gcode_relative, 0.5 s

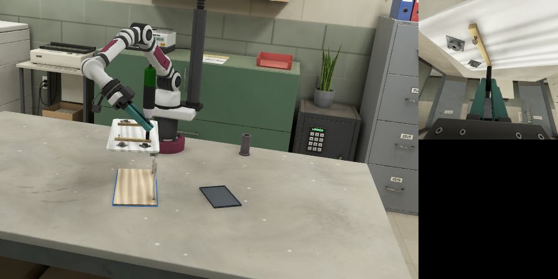R 487 75 241, 2 77 -64, -100 3 1, 10. Camera 1778 473 669, -94 -15 -32, -19 98 9

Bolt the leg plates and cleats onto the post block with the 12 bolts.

G91 G1 X0.5 Y0.8 Z-1.0 A0.2 B0.0 C7.4 S0.4
